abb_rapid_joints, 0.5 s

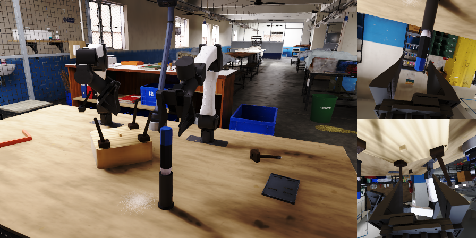R joints 31 19 75 79 40 -87, 331 -17 938, -34 69 -64, -87 -49 -7, 75. L joints -2 -6 114 7 88 -1, 506 311 961, 90 0 -43, 0 100 0, 62. Camera 1135 604 1220, -88 -37 -30, -39 92 2
T_ROB_R: MoveAbsJ [31.2,19.5,75.0,79.4,40.0,-87.0], vmax, fine, tool0;
T_ROB_R: g_MoveTo 74.6;
T_ROB_L: MoveAbsJ [-2.2,-5.7,114.1,7.4,87.7,-0.9], vmax, fine, tool0;
T_ROB_L: g_MoveTo 62.4;

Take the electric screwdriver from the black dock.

T_ROB_L: MoveAbsJ [-3.7,1.2,111.4,3.5,90.3,0.0], vmax, fine, tool0;
